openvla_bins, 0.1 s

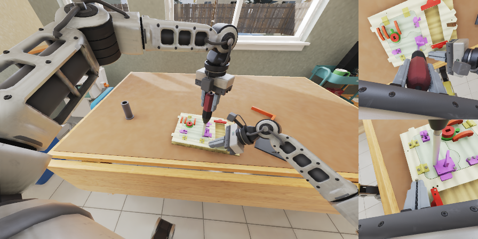R 142 106 513, -67 36 65, 34 -63 70, 2. L 110 -53 447, 1 74 67, 71 47 -52, 34. Base. Head 20 42. Camera 459, 0 -74 -67

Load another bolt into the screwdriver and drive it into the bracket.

128 128 128 128 128 128 0 128 125 125 128 128 128 1 128 128 128 128 128
